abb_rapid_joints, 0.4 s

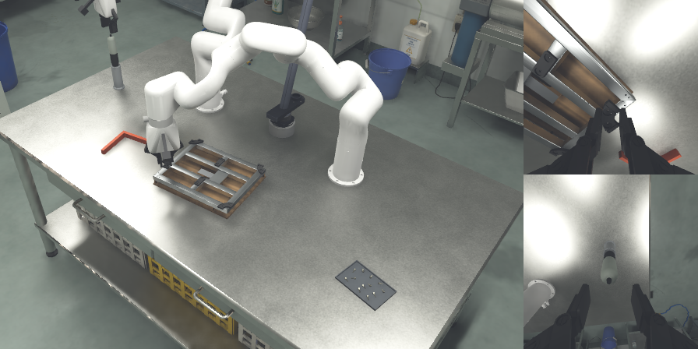R joints 19 -48 -62 120 -42 88 -21, 214 -704 1041, 0 0 -100, -17 -99 0, 56. L joints 84 52 -57 85 45 69 75, 496 -108 866, 0 0 -100, 81 -59 -1, 23. Camera 1370 960 1989, -60 -46 -66, -63 78 3
T_ROB_R: MoveAbsJ [18.8,-48.5,-62.4,120.0,-41.6,88.2,-21.4], vmax, fine, tool0;
T_ROB_R: g_MoveTo 56.3;
T_ROB_L: MoveAbsJ [84.5,51.7,-57.2,84.5,44.8,69.0,74.8], vmax, fine, tool0;
T_ROB_L: g_MoveTo 23.2;

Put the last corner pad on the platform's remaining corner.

T_ROB_R: MoveAbsJ [18.8,-48.5,-62.5,120.0,-41.6,88.2,-21.5], vmax, fine, tool0;
T_ROB_L: MoveAbsJ [80.4,57.4,-55.1,71.9,46.1,73.3,79.2], vmax, fine, tool0;
T_ROB_L: g_MoveTo 14.3;
